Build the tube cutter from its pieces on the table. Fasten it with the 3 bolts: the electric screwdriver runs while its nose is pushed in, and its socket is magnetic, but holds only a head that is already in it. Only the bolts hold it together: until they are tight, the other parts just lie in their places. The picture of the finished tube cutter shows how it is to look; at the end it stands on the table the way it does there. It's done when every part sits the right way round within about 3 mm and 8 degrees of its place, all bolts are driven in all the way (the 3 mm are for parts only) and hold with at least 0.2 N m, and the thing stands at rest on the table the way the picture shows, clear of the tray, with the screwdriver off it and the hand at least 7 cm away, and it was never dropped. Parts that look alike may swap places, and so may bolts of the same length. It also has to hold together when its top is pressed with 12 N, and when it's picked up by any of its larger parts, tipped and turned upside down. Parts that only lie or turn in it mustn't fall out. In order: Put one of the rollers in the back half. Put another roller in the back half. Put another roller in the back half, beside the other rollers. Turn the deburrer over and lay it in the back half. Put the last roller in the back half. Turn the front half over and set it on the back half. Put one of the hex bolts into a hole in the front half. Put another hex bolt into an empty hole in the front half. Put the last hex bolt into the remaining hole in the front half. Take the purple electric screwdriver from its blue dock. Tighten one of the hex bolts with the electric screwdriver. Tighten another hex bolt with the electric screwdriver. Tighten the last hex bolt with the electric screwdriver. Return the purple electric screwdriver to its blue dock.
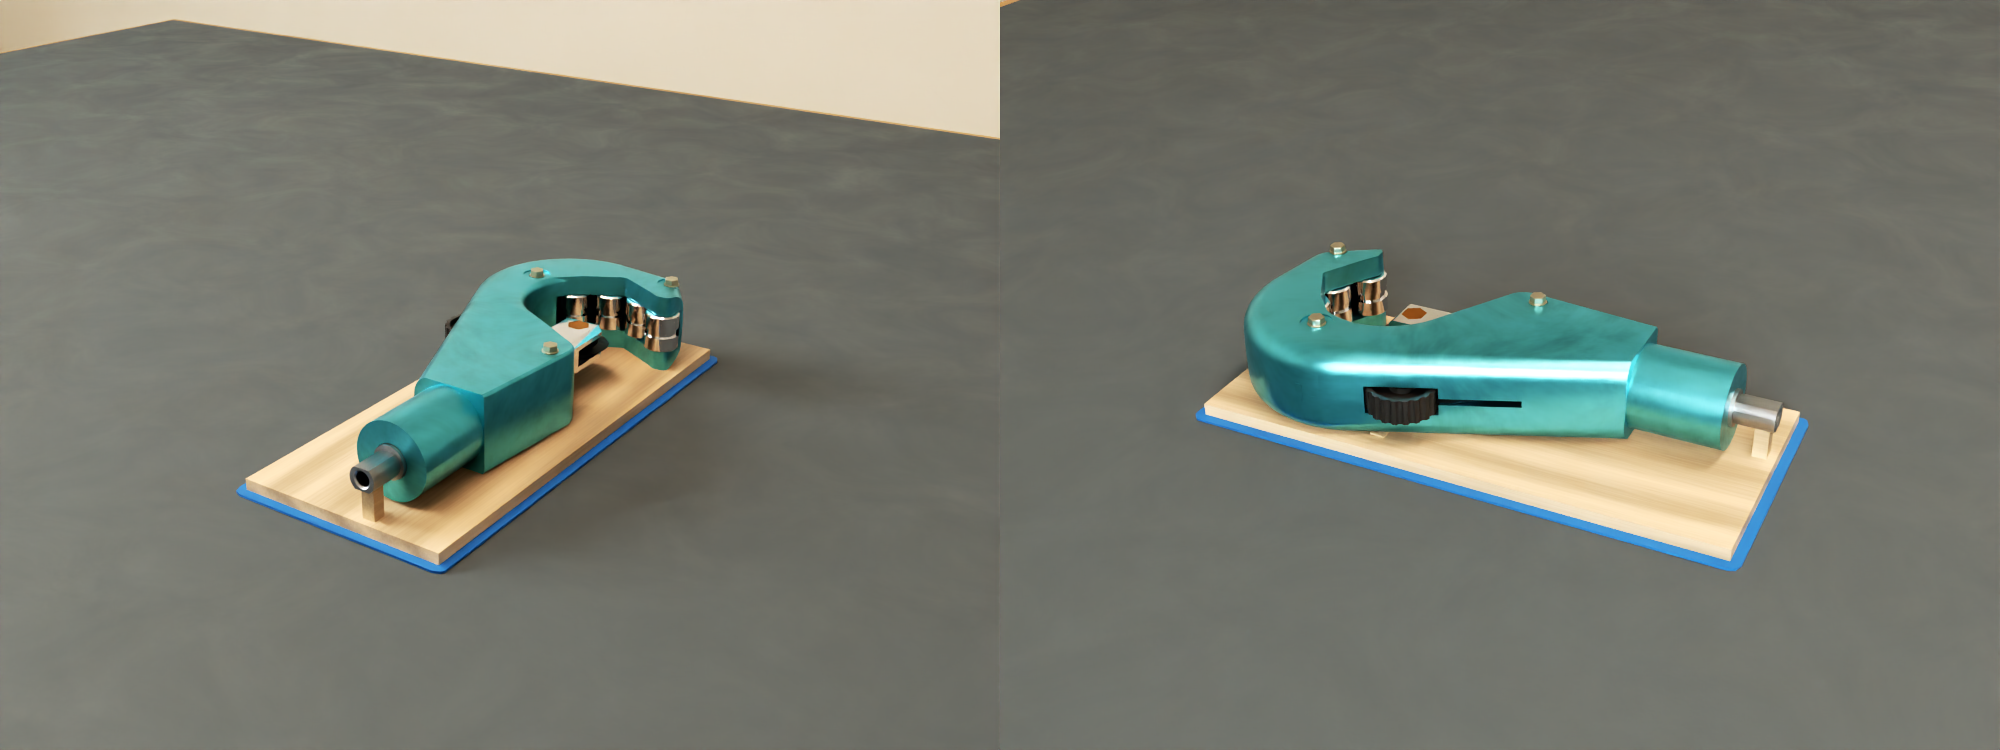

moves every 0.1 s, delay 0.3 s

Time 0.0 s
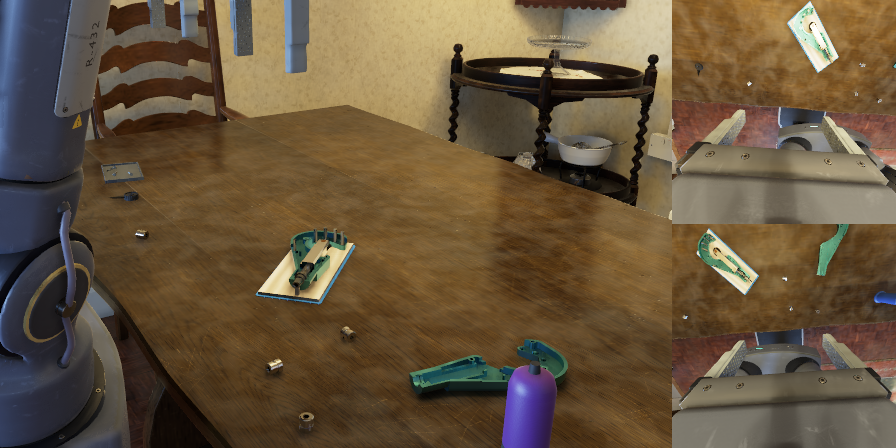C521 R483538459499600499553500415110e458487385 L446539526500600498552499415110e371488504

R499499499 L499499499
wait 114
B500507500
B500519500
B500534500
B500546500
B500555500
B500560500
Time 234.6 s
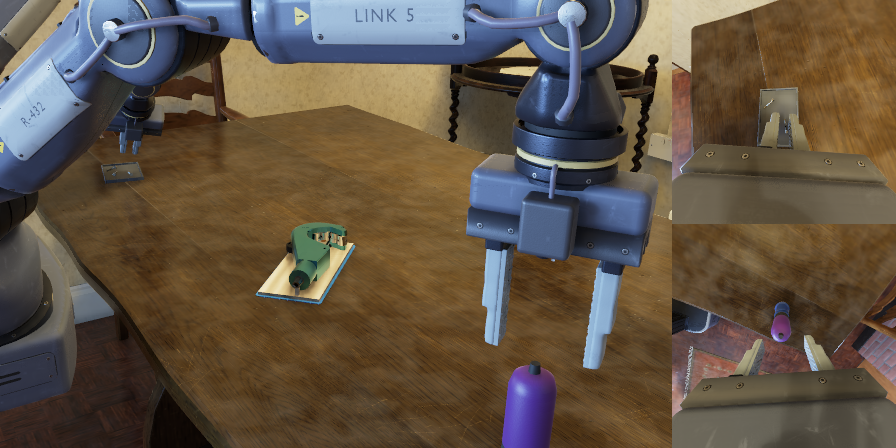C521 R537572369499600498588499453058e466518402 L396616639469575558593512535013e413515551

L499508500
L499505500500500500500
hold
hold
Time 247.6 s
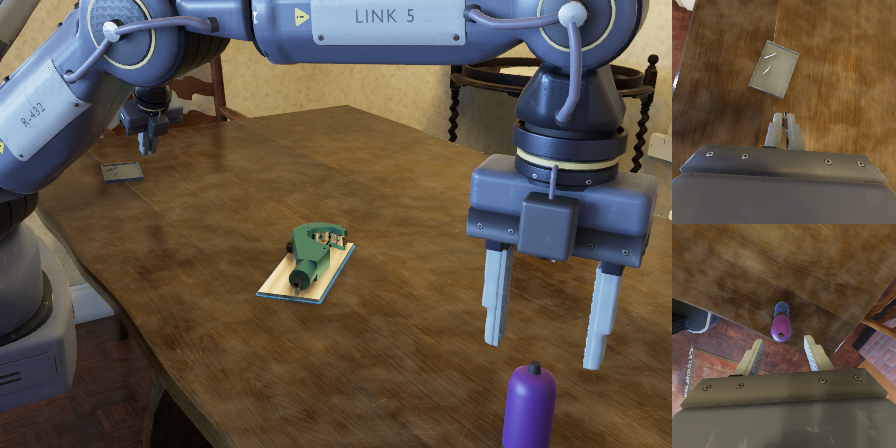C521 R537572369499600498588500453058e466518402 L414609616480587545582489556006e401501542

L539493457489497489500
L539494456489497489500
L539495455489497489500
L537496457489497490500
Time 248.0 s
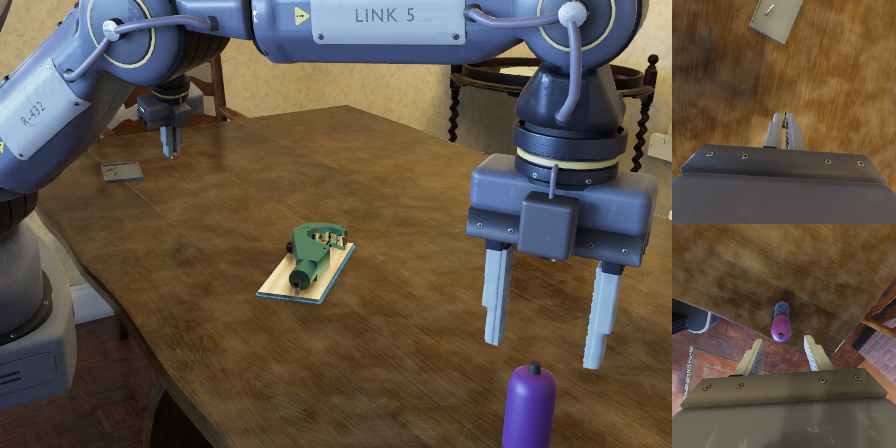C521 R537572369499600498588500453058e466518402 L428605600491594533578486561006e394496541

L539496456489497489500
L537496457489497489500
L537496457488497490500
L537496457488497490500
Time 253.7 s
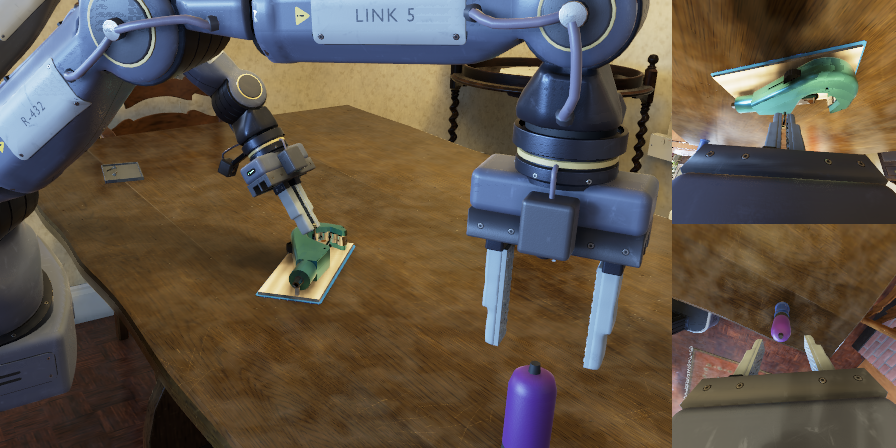C521 R537572369499600498588500453058e466518402 L494614524549580465558500582006e410511550

L503501499505500496500
L503501498505500496500
L502501498505500497500
L502501498506500497500
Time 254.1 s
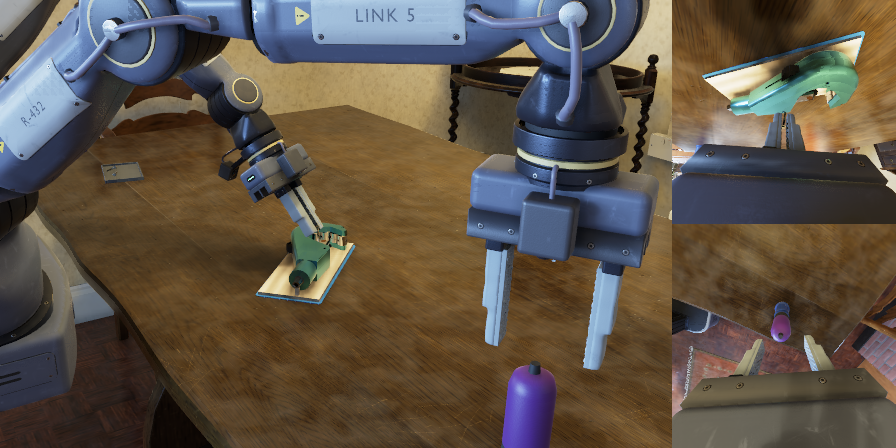C521 R537572369499600498588500453058e466518402 L495614523554579471558490581006e410511548

L502501498506500496500
L502500498504500497500
hold
hold
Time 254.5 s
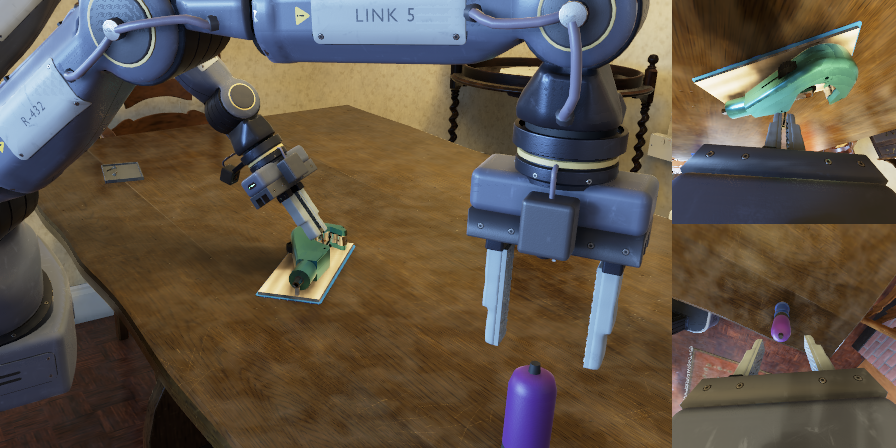C521 R537572369499600498588500453058e466518402 L497615522557579476557482580006e411510545

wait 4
L499500500
L499501500
hold
L499501500
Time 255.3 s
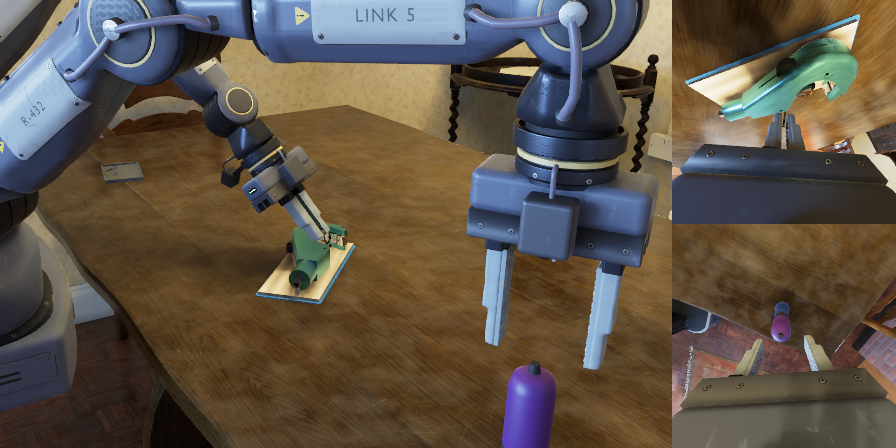C521 R537572369499600498588500453058e466518402 L497615522559578479557478580006e412510544

L498501500
L498501499
hold
L497501499
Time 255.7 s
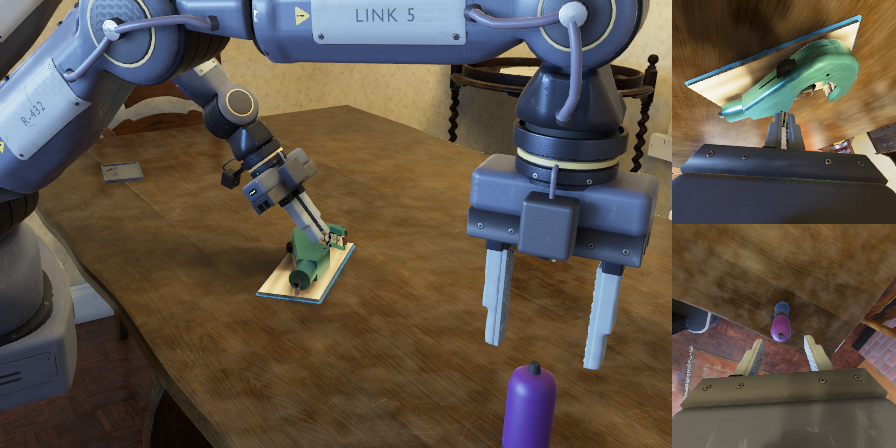C521 R537572369499600498588500453058e466518402 L497616522559578479556478580006e412511544

L497501499
L497501498500500500500
hold
L497500498
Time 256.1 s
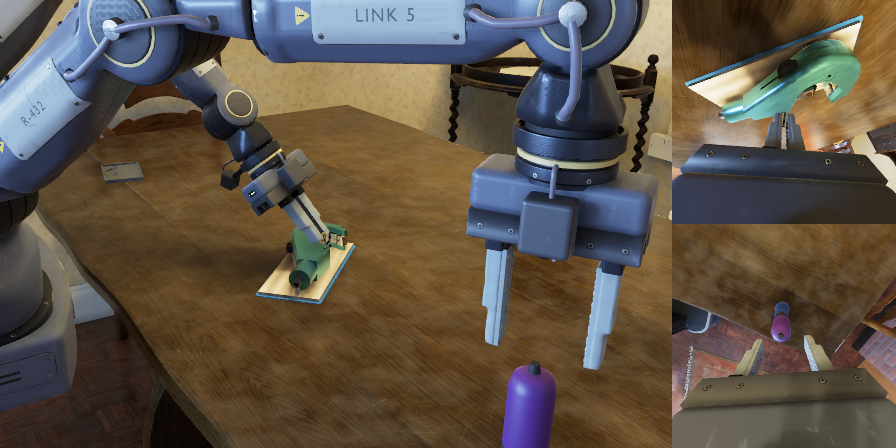C521 R537572369499600498588500453058e466518402 L497616521560578479556478580006e412511545

L497500499499500501500
L498500499497500502500
L499500501495500503500
L499501501494500505500
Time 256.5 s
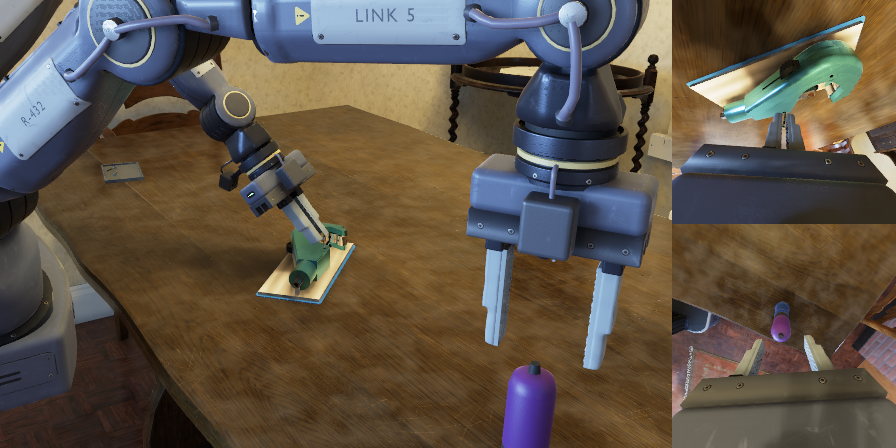C521 R537572369499600498588500453058e466518402 L497616521560578480556478580006e412511544

L499501502492500506500
L499500502491500507500
L500500502490500507500
L500500502491500506500
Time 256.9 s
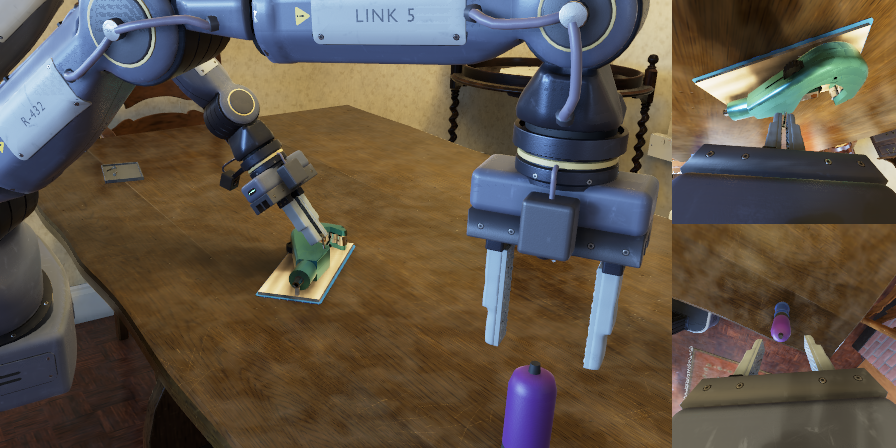C521 R537572369499600498588500453058e466518402 L497616521556579475557485581006e412512546

L500500502492500506500
L500500502493500504500
hold
L499500501499499500500
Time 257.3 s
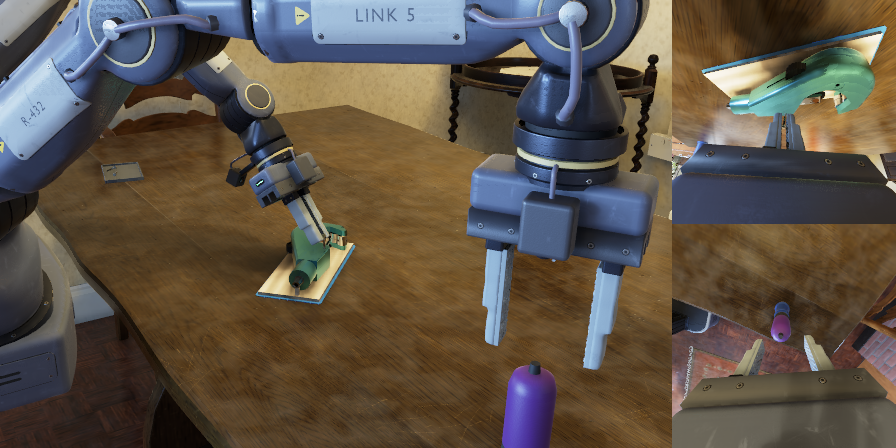C521 R537572369499600498588500453058e466518402 L497617521548580462558504581006e414515549

hold
hold
hold
hold
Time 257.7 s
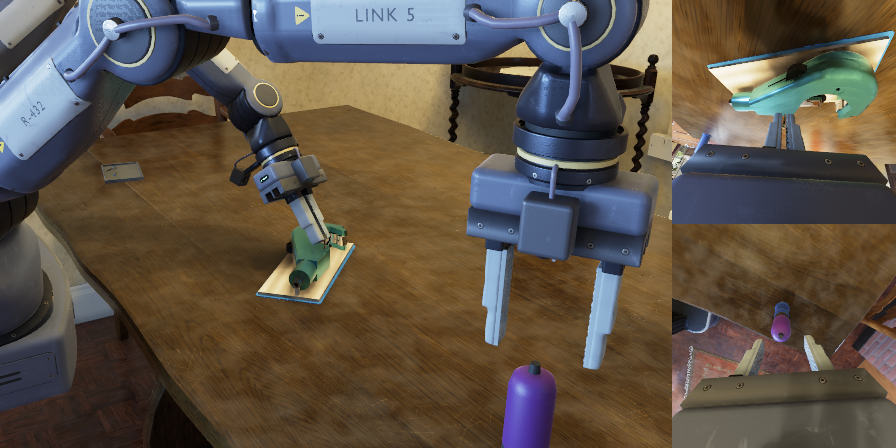C521 R537572369499600498588500453058e466518402 L497617521545579459558509581006e414516550

Le504497484
L499500501
L499501501501500500500
L499502501
hold
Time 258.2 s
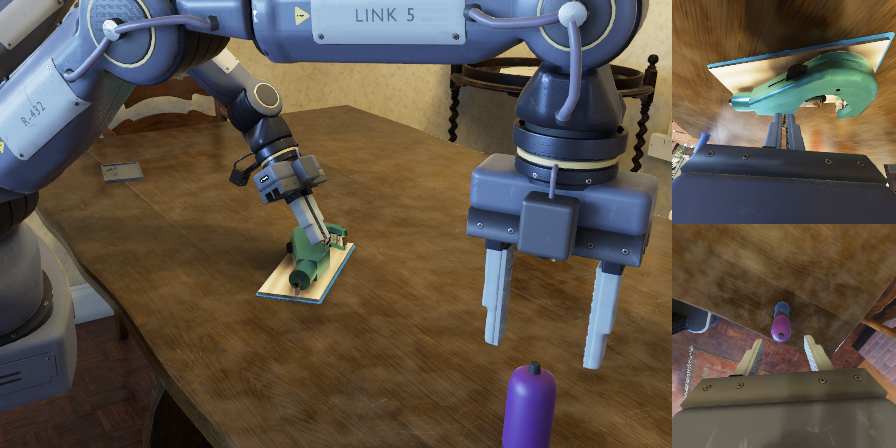C521 R537572369499600498588500453058e466518402 L497617521545579459558510581006e415516548

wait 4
L499499501500500500514
L499499501500500500507
hold
hold
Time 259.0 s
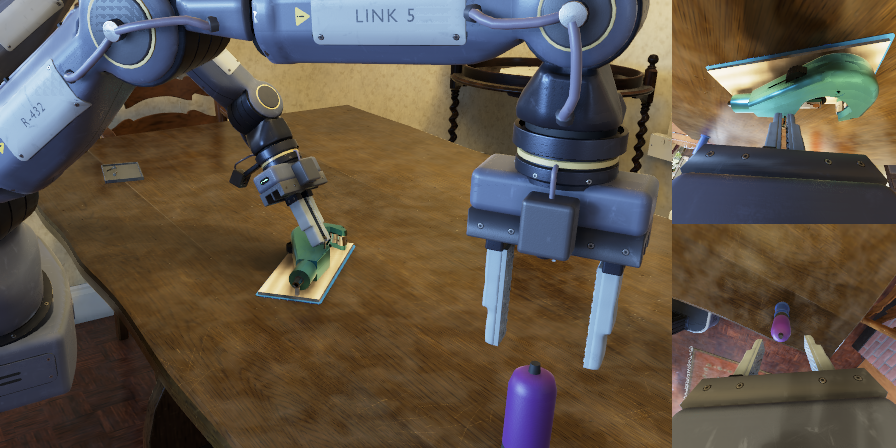C521 R537572369499600498588500453058e466518402 L497618521545579459558509581006e415515546

hold
hold
hold
hold
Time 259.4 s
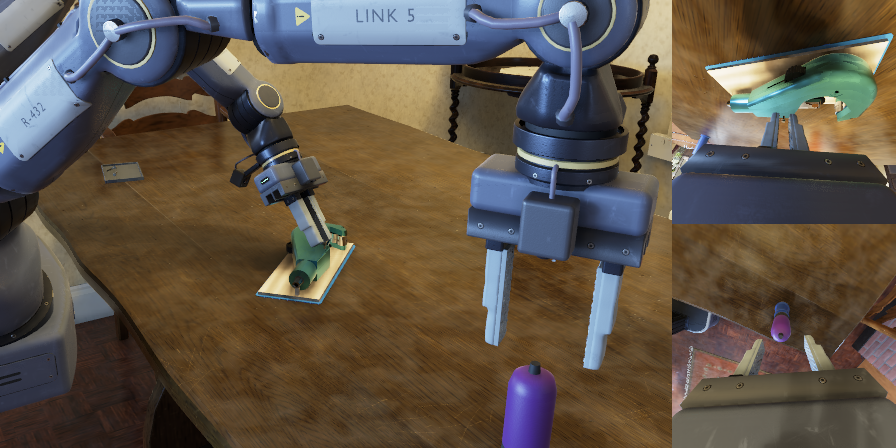C521 R537572369499600498588500453058e466518402 L497618522545579459558509581013e415515546

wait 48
L499496500
L499489500
L495481504503501500497
L489473509507503500507
L480471519512505501500
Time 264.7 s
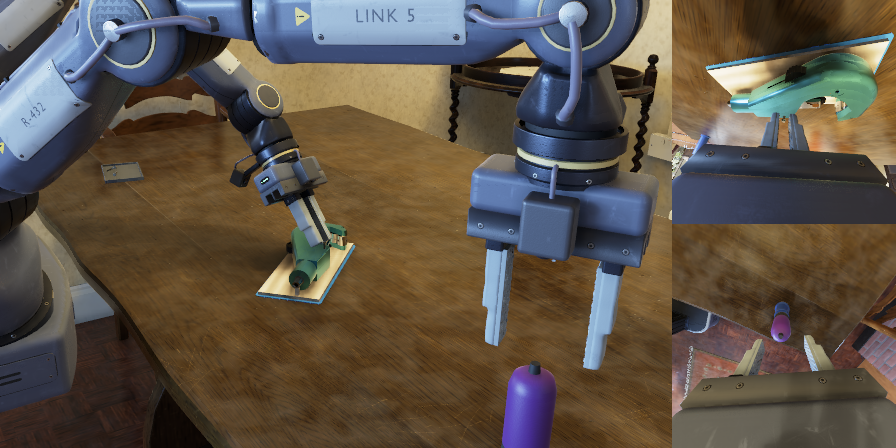C521 R537572369499600498588500453058e466518402 L497617521545579459558509581013e415515546

L470476530516506502500
L463484538518506503500
L459489542518507504500
L458492543517507504500
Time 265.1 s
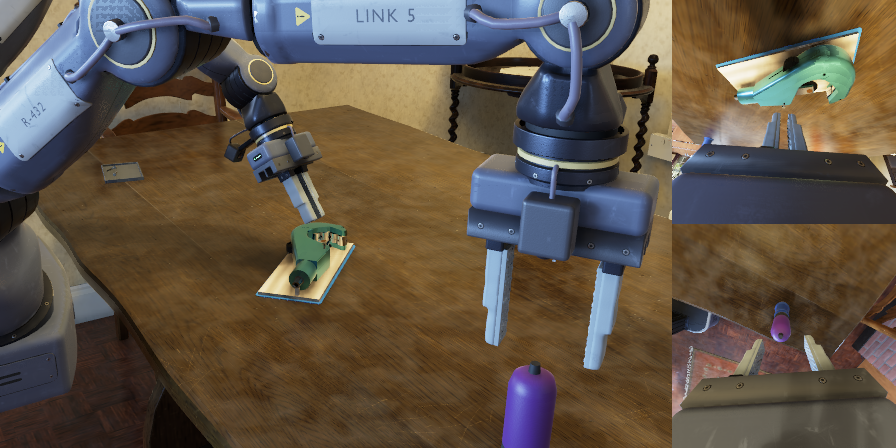C521 R537572369499600498588500453058e466518402 L493608525543583465561502579009e409507541

L457494544516507504500
L457495544516507504500
L458497545516507505500
L458499544515507505500
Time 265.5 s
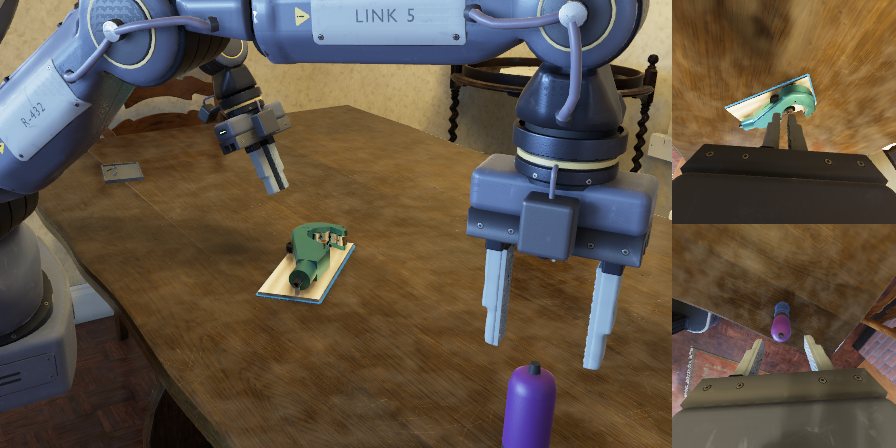C521 R537572369499600498588500453058e466518402 L478602542538591483568486572010e398498538

L458500544515507505500
L457500544515507506500
L458501542514507506500
L459502540514507506500
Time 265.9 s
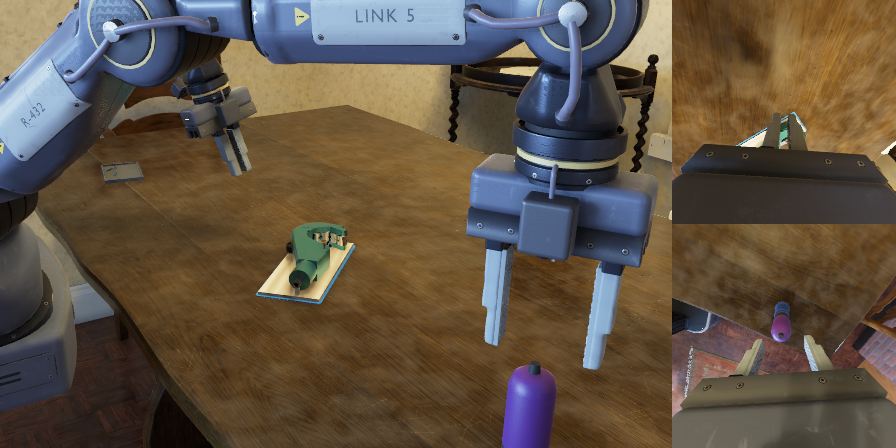C521 R537572369499600498588500453058e466518402 L459601562531595502577474559010e387492538

L460502541514506506500
L459501542514506507500
L458502542513506507500
L457503541513507508500
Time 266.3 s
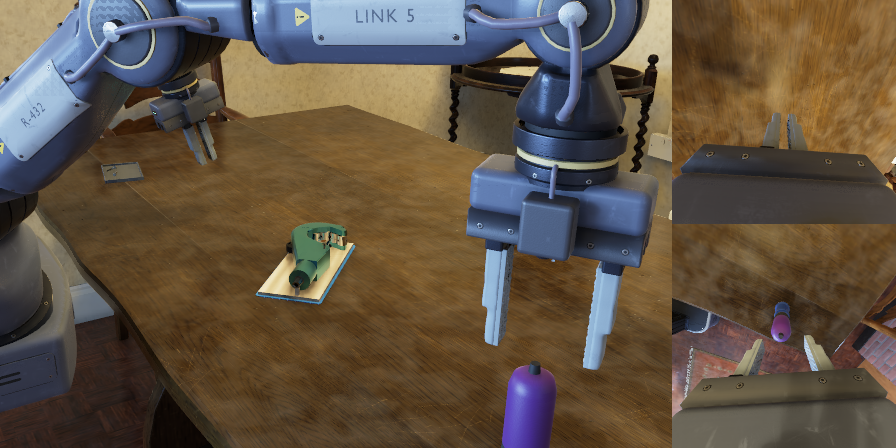C521 R537572369499600498588500453058e466519402 L443602580525595518584470545010e382490538

L457503542514506508500
L457503542514506508500
L458505542513506508500
L459507542513506509500
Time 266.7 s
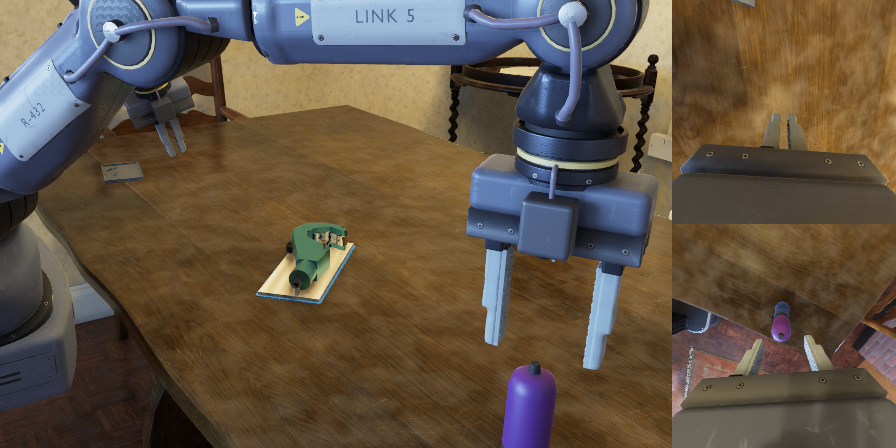C521 R537572369499600498588500453058e467519402 L428602595519593532590471533010e381490539

L460508541513506510500
L460509540514506510500
L459511542514506510500
L462514539514506510500
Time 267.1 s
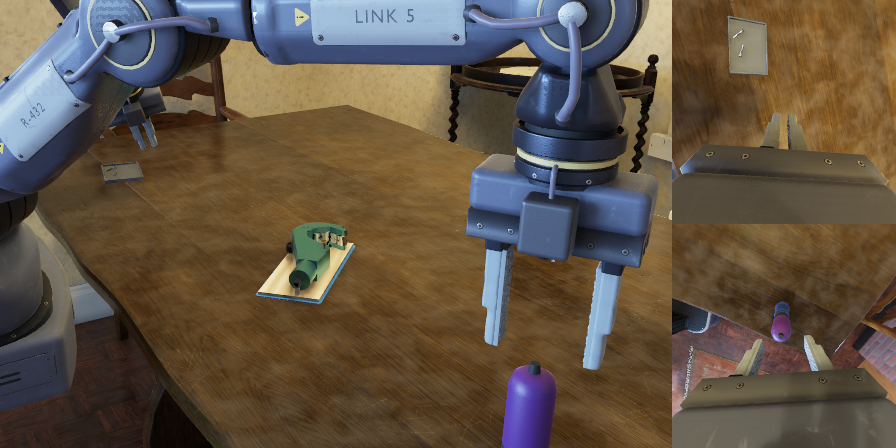C521 R537572369499600498588500453058e467519402 L410605615511586550596478518010e387493542

L465517535513505511500e555546515
L473519526512504510500
L482521518510504508500
L489519511507503505500
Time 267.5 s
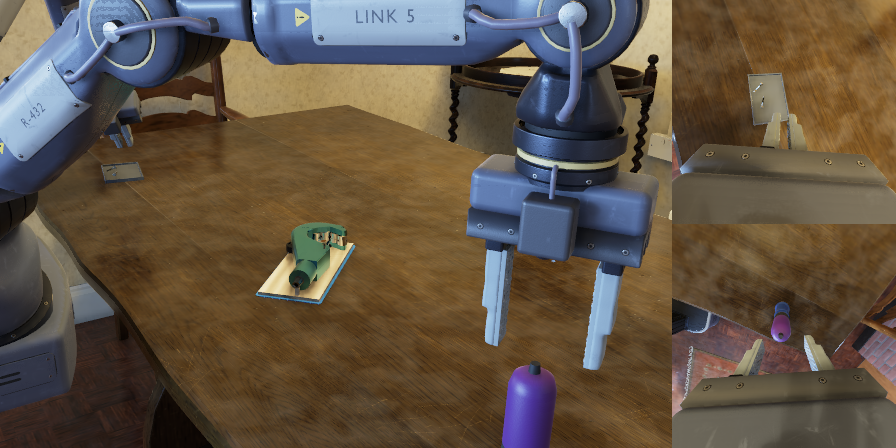C521 R537572369499600498588500453058e467519402 L394610632504575565599489506010e405506548

L495514505503501503500
L498509501
hold
hold
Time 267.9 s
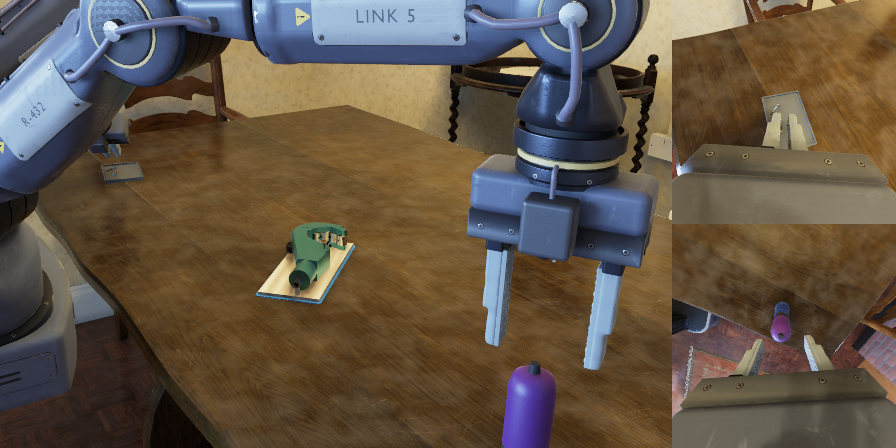C521 R537572369499600498588500453058e466518402 L388617639500567574600499500010e418521550

hold
hold
hold
hold
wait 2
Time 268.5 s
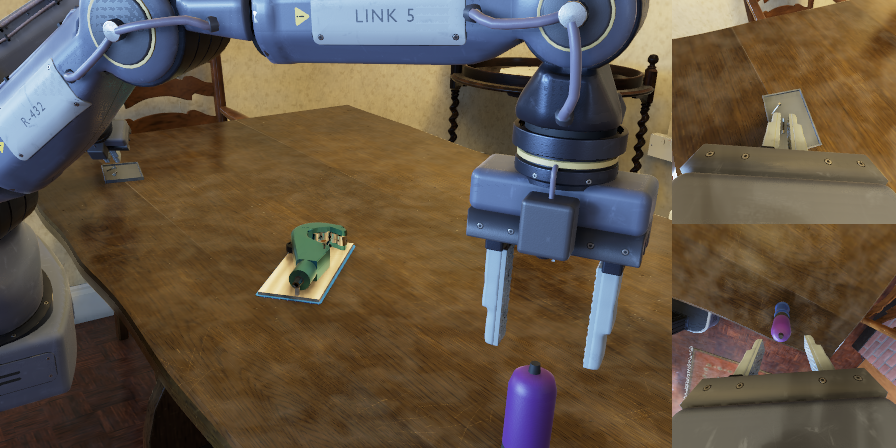C521 R537572369499600498588500453058e466518402 L388619639499567574600500501010e420524551

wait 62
L499502500500499499500
L500504499500498499500
L500505499500498500500
L500505499500498500500
L499505499500498500500
L499505499500498500500
L499505499500498500500
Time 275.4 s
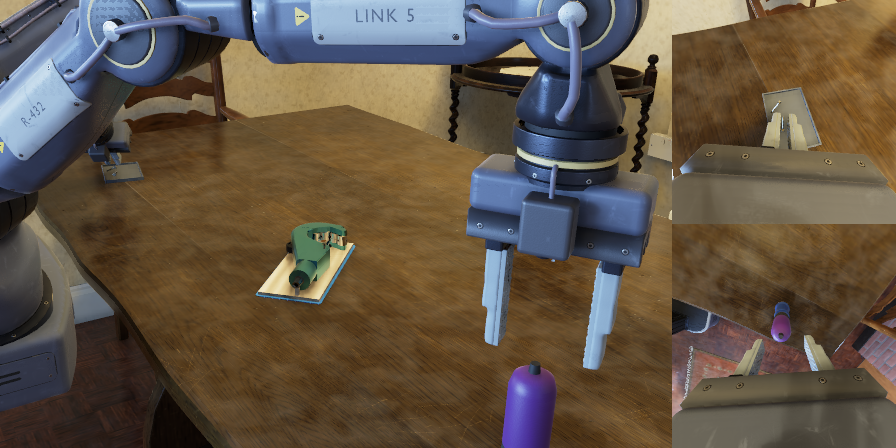C521 R537572369499600498588500453058e466518402 L388620638498567574600500503010e421526550

L499504499500498499500
L499505500
L498505500
L498505500
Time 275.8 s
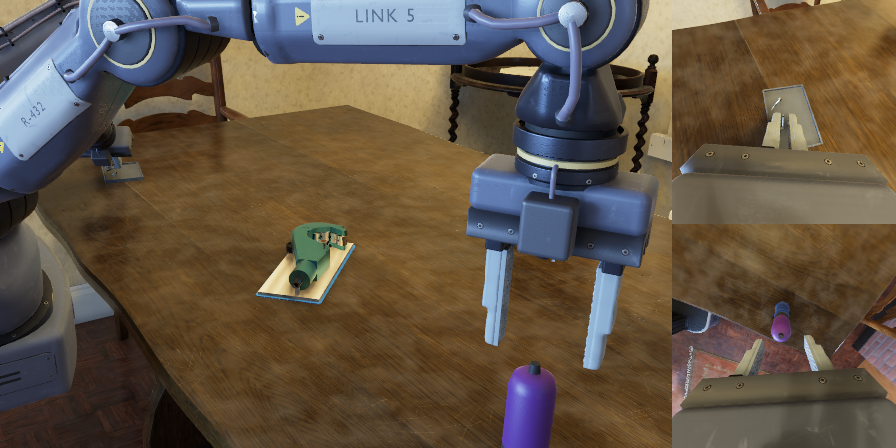C521 R537572369499600498588500453058e466518402 L388623638496567574600500506010e423528549

L499505500
L499505501
L498505501
L498505500
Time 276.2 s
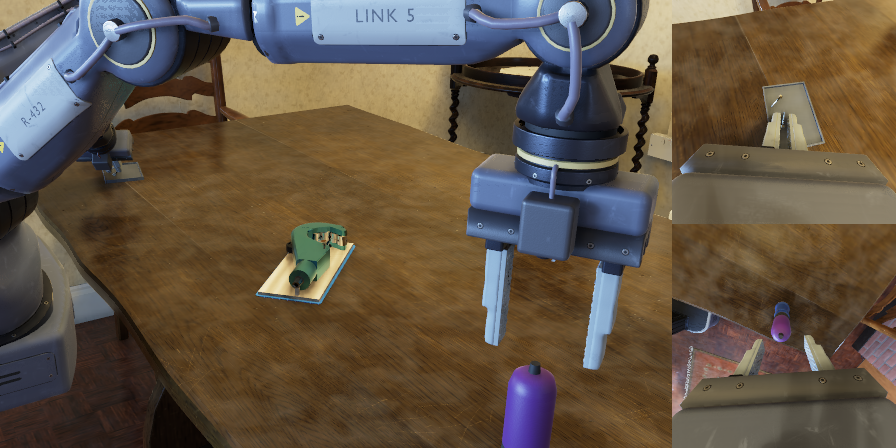C521 R537572369499600498588500453058e466518402 L388625638496567574600499507010e424530550

L499504500
L499500500
hold
hold
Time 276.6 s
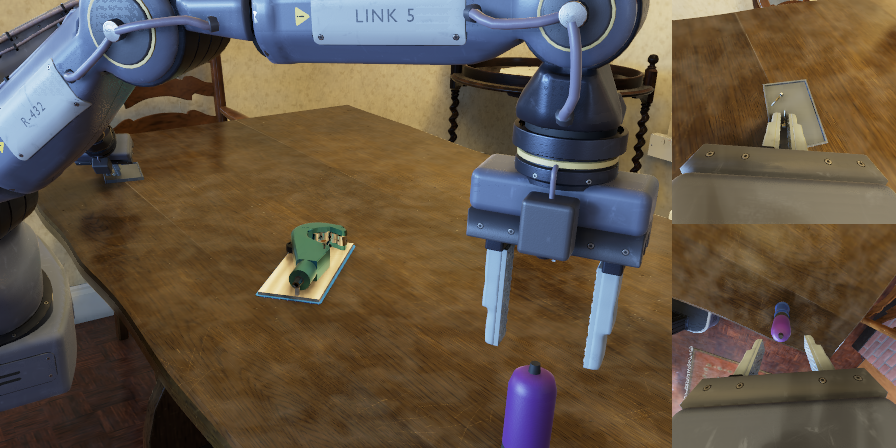C521 R537572369499600498588500453058e466518402 L388626638496567574600499507010e425532551

hold
hold
hold
hold
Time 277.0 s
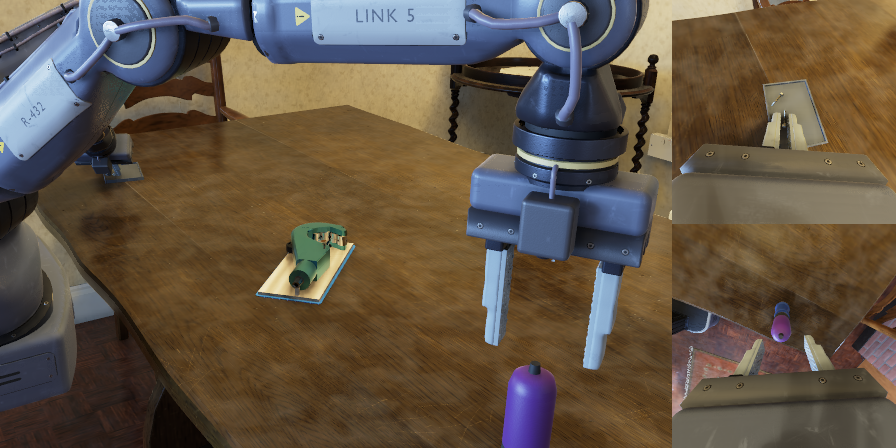C521 R537572369499600498588500453058e466518402 L388626638496567574600499507010e425532551

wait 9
L500500500
L500500500500500500490
hold
hold
hold
hold
hold
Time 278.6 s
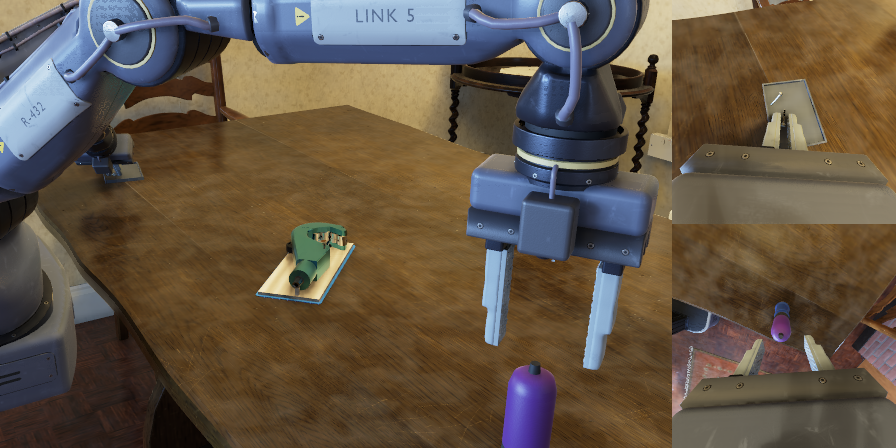C521 R537572369499600498588500453058e466518402 L388626638496567574600499507006e425532550

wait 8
L499496501
L499491501
L502482497498499498500
L508473491494498495500
L518469482489497492500
L529472473486496490500
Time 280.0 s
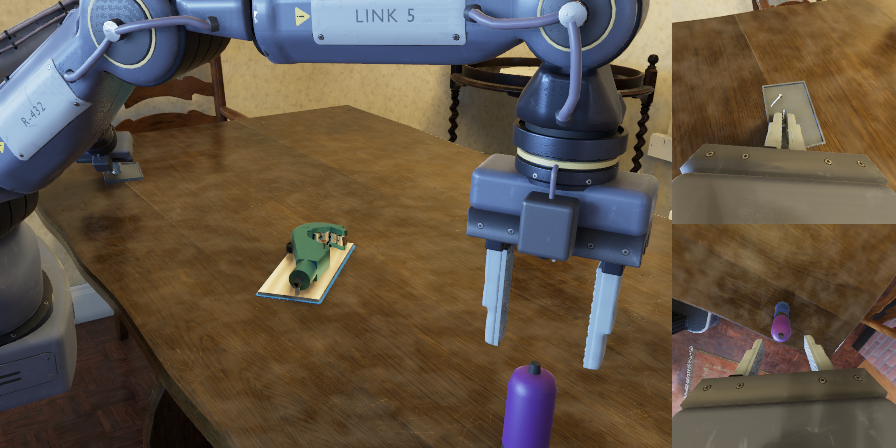C521 R537572369499600498588500453058e466518402 L388625638496567574600499507006e424530550

L537477467484495489500
L541482464484495489500
L542485462484495490500
L541489461485495490500
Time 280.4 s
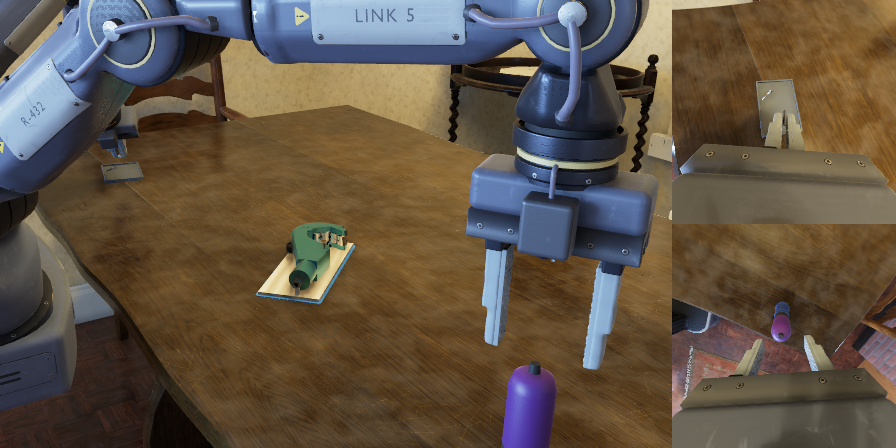C521 R537572369499600498588500453058e466518402 L397612629501578562599489512006e400502546

L542490460485495490500
L543491460485495491500
L543491461485495492500e486496505
L543492461484495492500
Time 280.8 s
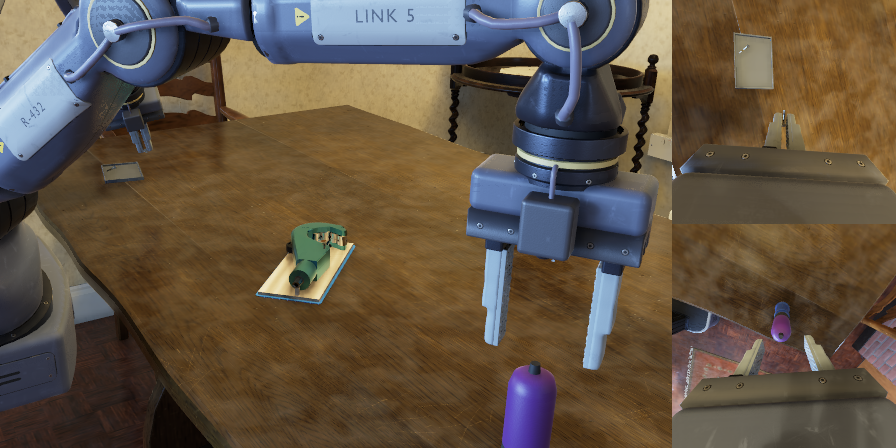C521 R537572369499600498588500453058e467518402 L412607615508588546596480522006e388494544

L543492462484495492500
L541494462484495492500
L542495462484494493500
L543496462484494493500
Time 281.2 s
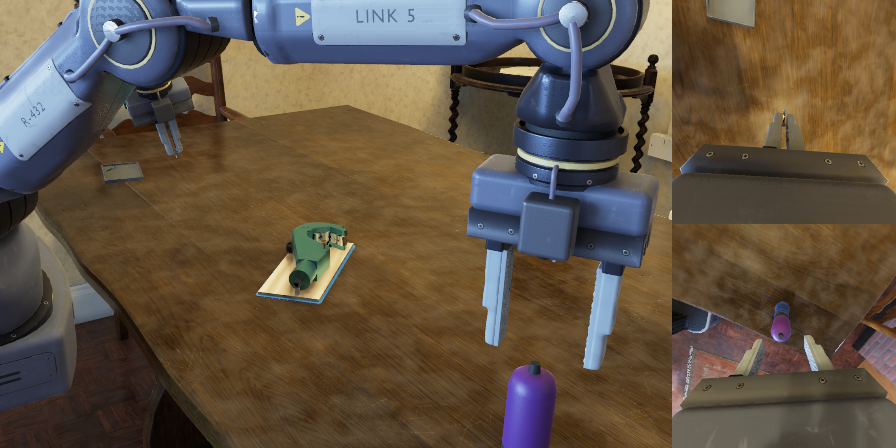C521 R537572369499600498588500453058e467518402 L432603596517596524590475535006e382491545

L542497462484495493500
L540498463484495493500
L541499462483494494500
L543500462483494494500
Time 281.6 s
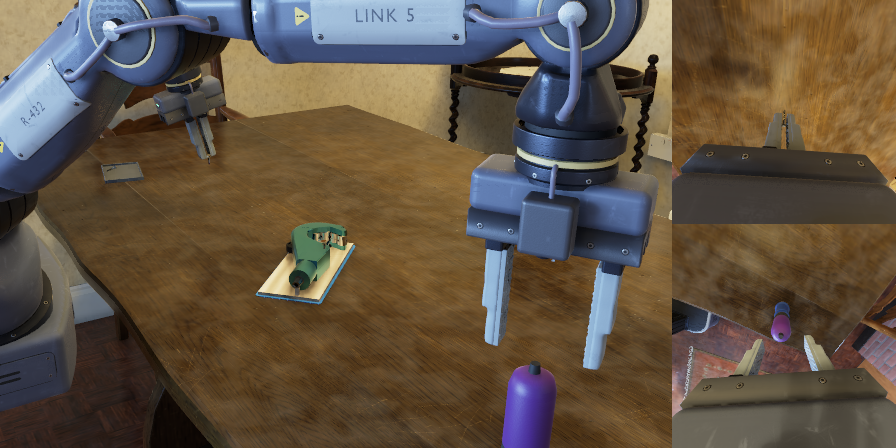C521 R537572369499600498588500453058e466518402 L448601582524597507585476546006e384493546

L544501461482494494500
L541503461482494495500
L539507462481494495500
L536512466481495495500
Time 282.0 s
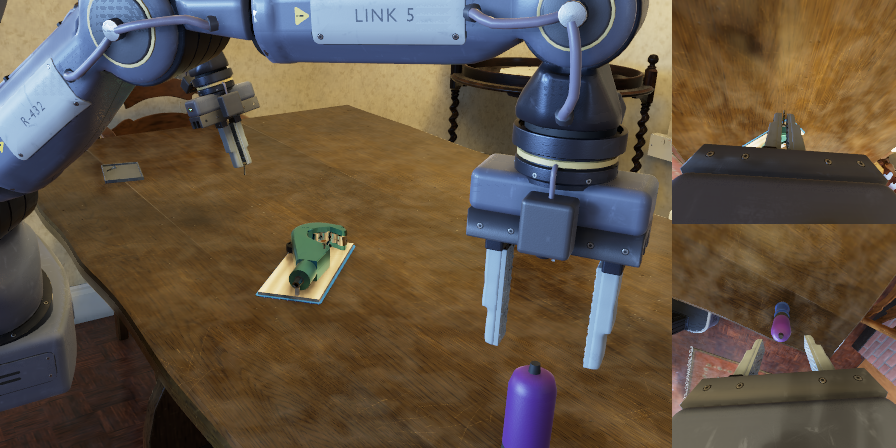C521 R537572369499600498588500453058e466518402 L466601565532594486579482558006e391497548

L528517475484496496500
L516522485488497497500
L506521493493497498500
L501517498
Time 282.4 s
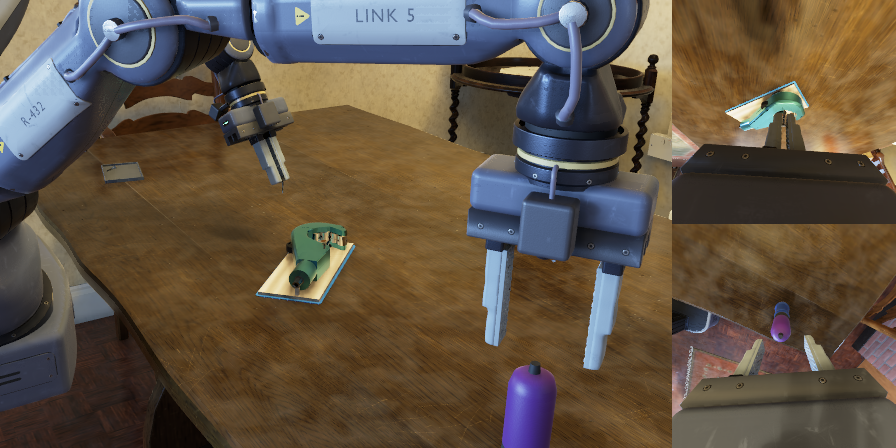C521 R537572369499600498588500453058e466518402 L484605548540584463573496568006e403507554

L499510500
L499504500500500500500
hold
hold
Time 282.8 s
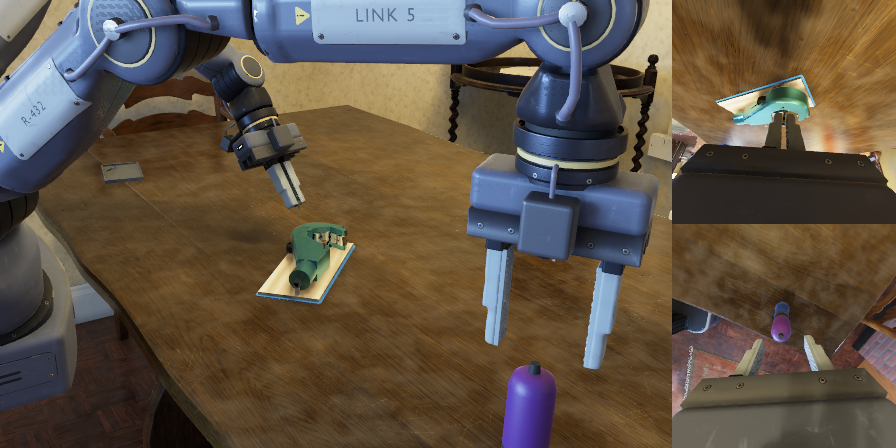C521 R537572369499600498588500453058e466518402 L487612545543580457571500570006e406512558

L498500501
hold
hold
L499499500
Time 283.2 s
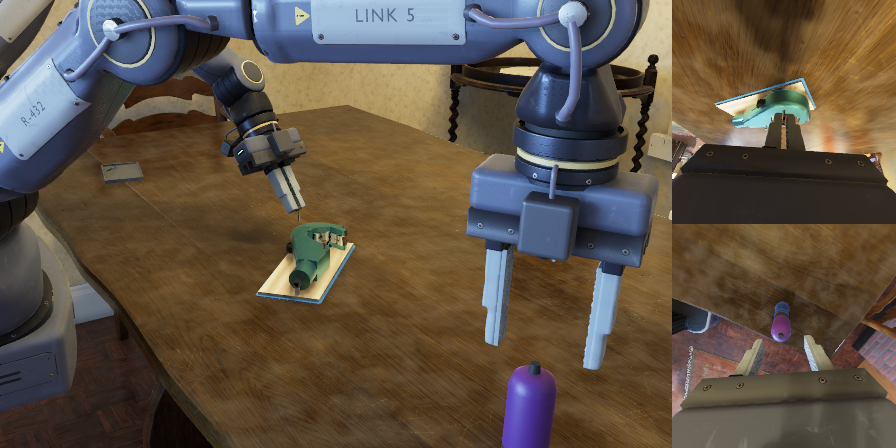C521 R537572369499600498588500453058e466518402 L487613545542580457571500570006e406512558

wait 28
L499500500501500499500
L501500499502500497500
L502501497504500496500
L502501497505500495500
L502500497505500495500
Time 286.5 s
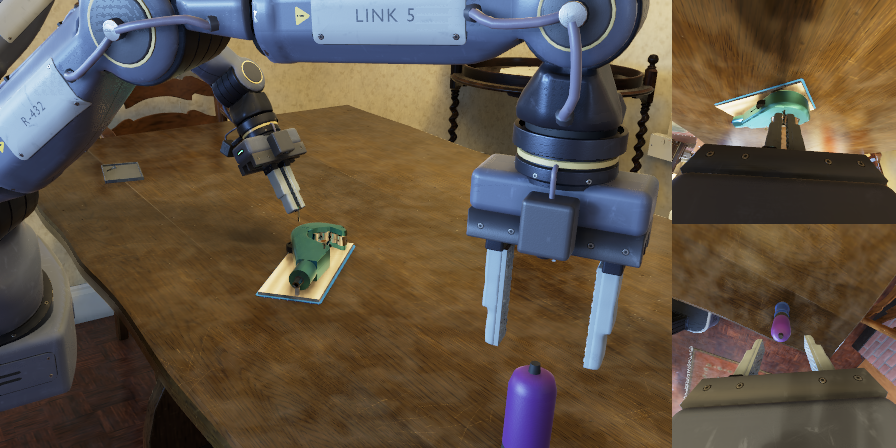C521 R537572369499600498588500453058e466518402 L487613545543580458571499570006e406512558

L501500498504500496500
L502500497504500496500
L502500496505500495500
L502500496505500495500
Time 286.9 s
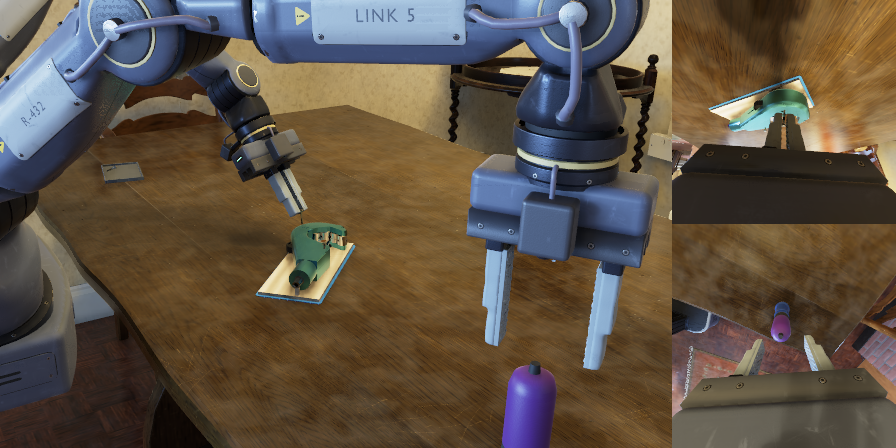C521 R537572369499600498588500453058e466518402 L488614544548579462571491570006e405512558

L501500497505500495500
L501500498504500496500
hold
hold
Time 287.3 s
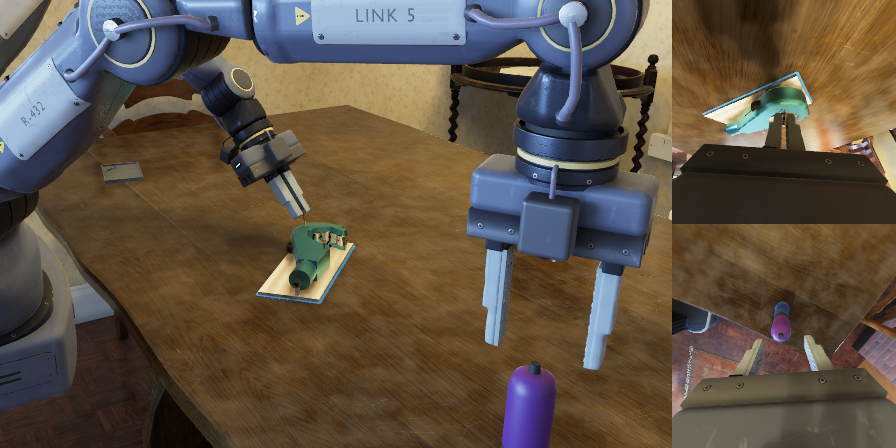C521 R537572369499600498588500453058e466518402 L489614542553578468570481569006e404511559

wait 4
L498500500
hold
L499501500
L499501500
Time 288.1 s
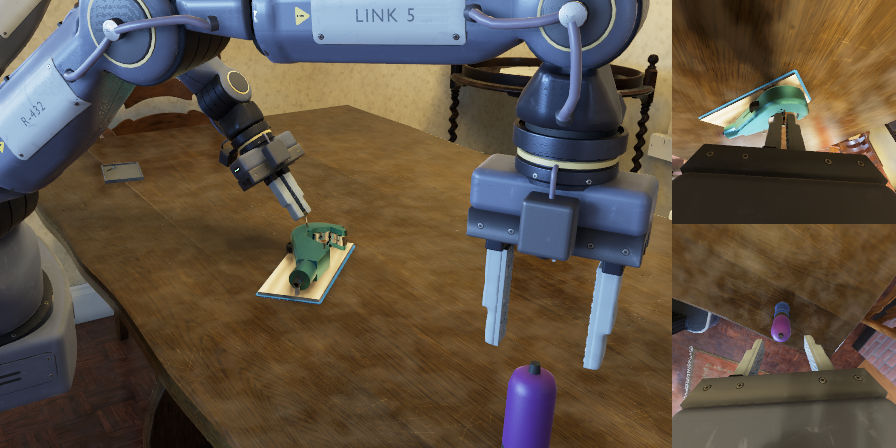C521 R537572369499600498588500453058e466518402 L490615542555578470569477569006e404511559

L498501499
hold
L497501499
hold
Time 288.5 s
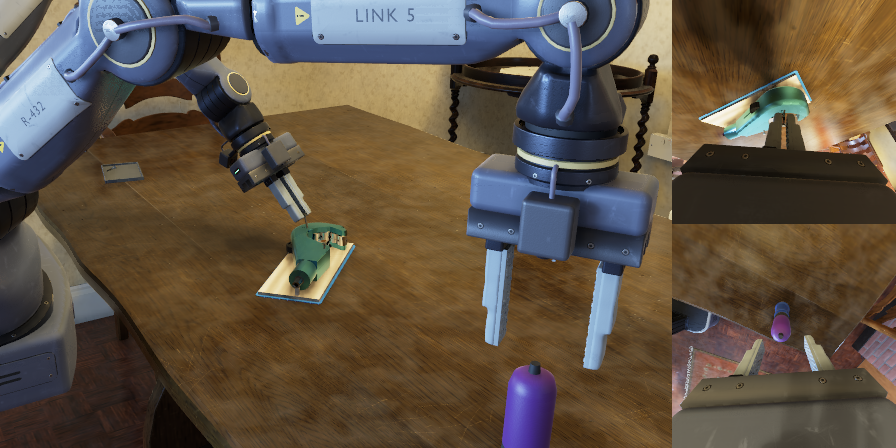C521 R537572369499600498588500453058e466518402 L490615542555578470569477569006e404511559

L497501499
L497501498
hold
L497500498
